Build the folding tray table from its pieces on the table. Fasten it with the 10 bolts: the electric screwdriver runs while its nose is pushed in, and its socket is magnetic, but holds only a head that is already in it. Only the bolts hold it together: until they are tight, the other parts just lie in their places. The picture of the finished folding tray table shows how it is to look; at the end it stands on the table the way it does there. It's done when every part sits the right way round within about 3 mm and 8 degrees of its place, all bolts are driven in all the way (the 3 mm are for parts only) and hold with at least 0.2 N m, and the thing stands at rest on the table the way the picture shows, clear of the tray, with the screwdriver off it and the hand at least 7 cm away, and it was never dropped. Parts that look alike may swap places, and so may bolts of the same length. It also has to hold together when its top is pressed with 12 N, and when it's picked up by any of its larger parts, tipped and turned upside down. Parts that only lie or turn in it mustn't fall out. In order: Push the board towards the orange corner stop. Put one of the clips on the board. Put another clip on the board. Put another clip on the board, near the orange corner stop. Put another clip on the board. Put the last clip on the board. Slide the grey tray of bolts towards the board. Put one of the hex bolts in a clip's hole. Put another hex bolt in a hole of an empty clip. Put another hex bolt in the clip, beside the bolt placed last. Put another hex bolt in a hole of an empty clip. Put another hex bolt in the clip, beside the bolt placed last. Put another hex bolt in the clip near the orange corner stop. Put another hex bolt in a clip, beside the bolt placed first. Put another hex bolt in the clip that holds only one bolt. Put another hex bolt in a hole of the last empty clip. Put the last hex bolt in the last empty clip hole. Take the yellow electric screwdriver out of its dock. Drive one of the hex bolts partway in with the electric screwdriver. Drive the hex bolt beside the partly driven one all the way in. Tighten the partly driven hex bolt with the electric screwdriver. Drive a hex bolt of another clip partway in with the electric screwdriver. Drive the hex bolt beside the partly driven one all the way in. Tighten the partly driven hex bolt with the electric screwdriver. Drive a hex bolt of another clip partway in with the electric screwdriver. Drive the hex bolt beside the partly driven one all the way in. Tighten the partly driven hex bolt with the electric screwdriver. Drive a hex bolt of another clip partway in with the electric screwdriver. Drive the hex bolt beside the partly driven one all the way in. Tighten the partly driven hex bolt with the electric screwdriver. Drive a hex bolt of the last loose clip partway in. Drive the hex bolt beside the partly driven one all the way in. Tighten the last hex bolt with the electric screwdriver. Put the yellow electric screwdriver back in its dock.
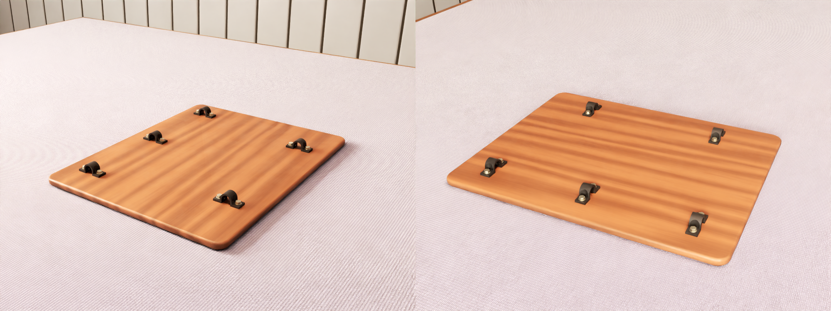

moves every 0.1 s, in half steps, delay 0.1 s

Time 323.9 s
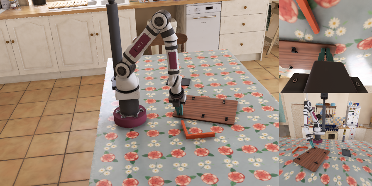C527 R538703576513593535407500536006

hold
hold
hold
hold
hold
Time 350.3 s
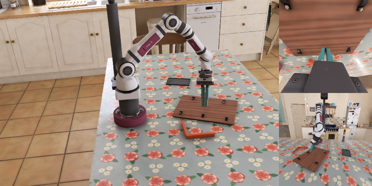C527 R570696578492592461591491459006

R495522485504494507500
R497518496
R498512500
hold
R500502500502500500500
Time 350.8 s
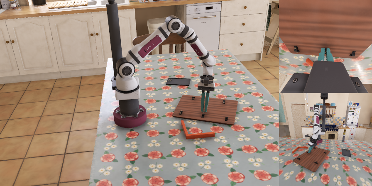C527 R569701575487592464593499464006

hold
hold
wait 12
R500500498
R499498496
R499498494
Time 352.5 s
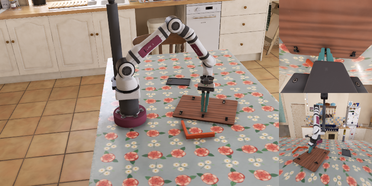C527 R569701575487593465593499464006

R499498494
R499498496498502500500
R500498498
hold
hold
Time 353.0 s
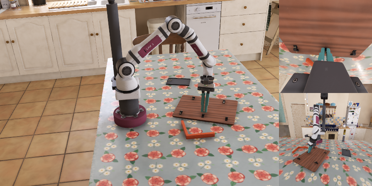C527 R569701573487592464593499463006

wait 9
R500502498
hold
R500502500
R500502500
R500504500
hold
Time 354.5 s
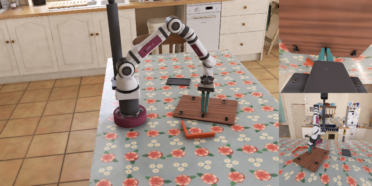C527 R569701573487592464593499463006

R500502500
R500502500
R500504500
hold
R500502500
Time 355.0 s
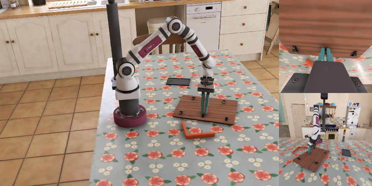C527 R569702573487592464593499463006

R500502500
hold
R500502500
R500502500
R500502500
